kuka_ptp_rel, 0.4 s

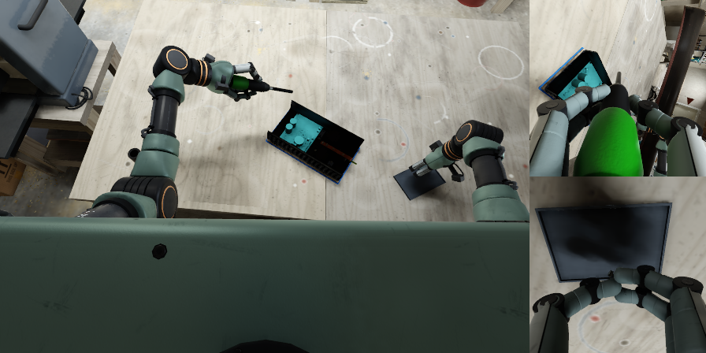R joints 12 33 58 38 -73 -135, 443 -506 42, 4 6 -100, -45 89 3, 0, tips 0 -5 128, 12 5 130, -12 4 130. L joints 25 -3 72 50 -76 110, 620 36 239, 29 -77 -56, 24 -51 83, 20, tips 0 19 144, 12 -16 146, -12 -20 146. Torso joints 855. Base. Camera 110 -1 830, 36 1 -93, 1 -100 0

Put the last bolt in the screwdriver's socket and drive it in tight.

R: PTP_REL {A1 -0.11, A2 0.11, A3 0.26, A4 0.09, A5 -0.13, A6 0.10}
L: PTP_REL {A1 -0.04, A2 0.00, A3 0.08, A4 0.00, A5 -0.02, A6 0.02}
L: GRIP(5.0)
